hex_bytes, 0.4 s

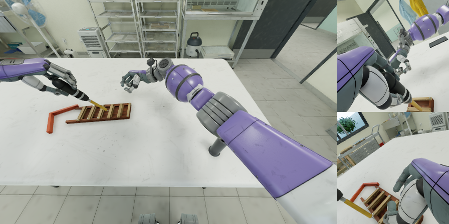R -208 327 413, -70 49 -52, -59 1 80, 12, tips 17 28 107, 17 65 108, 7 44 74, -10 40 66. L -341 242 310, 38 90 22, -73 44 -53, 22, tips 15 -25 125, 24 -62 125, 6 -61 126, -10 -43 56. Base. Head 0 50. Camera 1234, 0 77 64, 100 0 0

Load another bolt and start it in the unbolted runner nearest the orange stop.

7FF8018067EC8127FDE0B80080080080080080080080080080080080079E92493A800800800EDD800800800800800800800800800800800800800800800800800
